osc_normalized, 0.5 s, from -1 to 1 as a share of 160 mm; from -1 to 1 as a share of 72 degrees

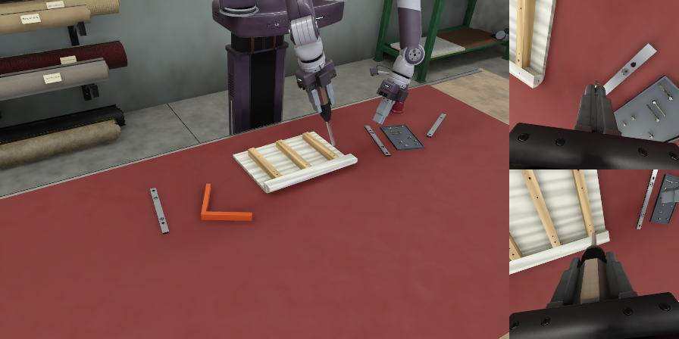R 517 -159 975, 7 33 -94, 0 94 33, 33. L 478 109 839, 4 -43 -90, -16 89 -43, 2. Base. Camera 1404 -870 1543, -71 40 -58, 48 88 1

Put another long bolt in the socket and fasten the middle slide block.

[-0.379, 0.353, 0.151, 0.173, -0.055, 0.000, 0.51, -0.077, -0.258, 0.062, -0.085, 0.241, 0.568, 0.93, 0.000, 0.000, 0.000]
